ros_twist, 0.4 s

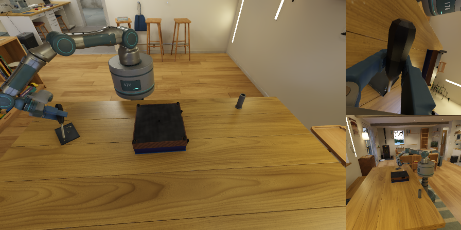R 495 -340 842, -26 71 -65, 9 69 72, 31. Base. Camera 1224 226 1467, -74 7 -67, 7 100 2

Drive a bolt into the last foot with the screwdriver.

twist: {linear: {x: -0.002, y: 0.003, z: 0.009}, angular: {x: 0.00, y: 0.00, z: -0.01}}
gripper: {position: 0.000}
cmd_vel: {linear: {x: 0.000, y: 0.000}, angular: {z: 0.000}}
